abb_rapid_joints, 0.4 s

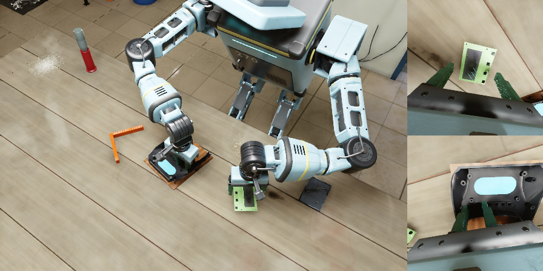R joints 115 16 -98 82 -94 79 68, 545 -48 27, 0 1 -100, -3 -100 -1, 31. L joints 95 38 -67 99 71 -100 -90, 525 197 50, 0 0 -100, 56 -83 0, 94. Torso joints 357. Base. Camera 1036 376 1062, -49 -34 -80, -56 83 -1
T_ROB_R: MoveAbsJ [115.1,16.0,-98.2,82.2,-93.8,79.2,68.5], vmax, fine, tool0;
T_ROB_R: g_MoveTo 30.5;
T_ROB_L: MoveAbsJ [95.4,37.6,-67.4,99.1,71.3,-99.5,-90.1], vmax, fine, tool0;
T_ROB_L: g_MoveTo 94.0;
Set_torso [356.5];
Set_base [0.0,0.0,0.0];

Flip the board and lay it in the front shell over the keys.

T_ROB_L: MoveAbsJ [94.9,37.4,-67.7,98.6,70.7,-98.9,-90.4], vmax, fine, tool0;
T_ROB_L: g_MoveTo 95.4;
Set_base [0.0,0.2,0.0];
